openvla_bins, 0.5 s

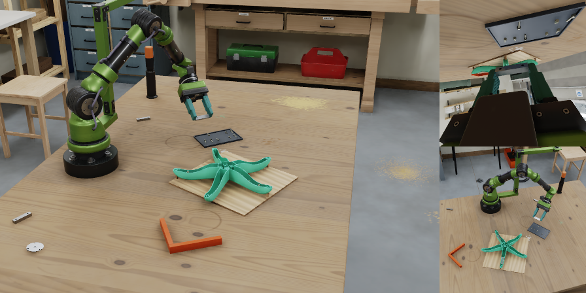R -62 -112 1886, 35 85 -39, 90 -19 38, 51. Camera 809, -1 -90 -44

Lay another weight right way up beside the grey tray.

115 145 189 112 117 115 122
